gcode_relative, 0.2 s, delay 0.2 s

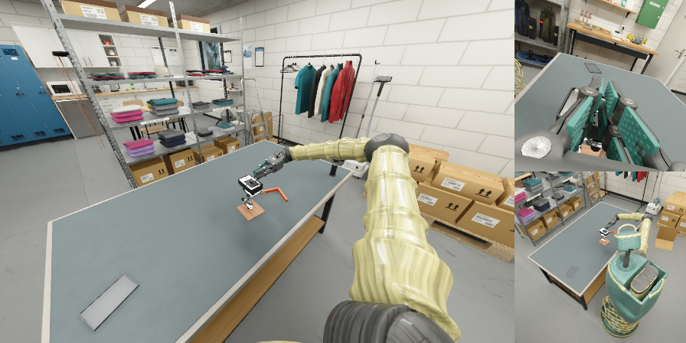R 723 -485 246, -6 98 -18, 100 6 0, 7. Base. Head -35 32. Camera 123 -55 714, 69 -49 -53, -58 -81 0

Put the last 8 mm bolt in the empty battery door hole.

G91 G1 X0.1 Y-1.5 Z-0.7 A0.0 B0.0 C0.0 S6.9
